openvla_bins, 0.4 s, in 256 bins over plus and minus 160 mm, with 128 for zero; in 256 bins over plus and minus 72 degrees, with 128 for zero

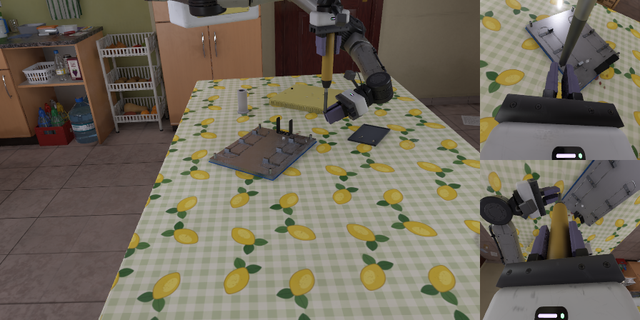R 248 -311 1089, 6 88 47, -96 17 -20, 31. L 275 -135 1186, -87 49 4, -21 -46 86, 11. Base. Camera 571, -6 -88 -47

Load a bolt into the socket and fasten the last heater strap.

126 118 122 128 128 128 0 135 126 130 128 129 128 29 128 128 128
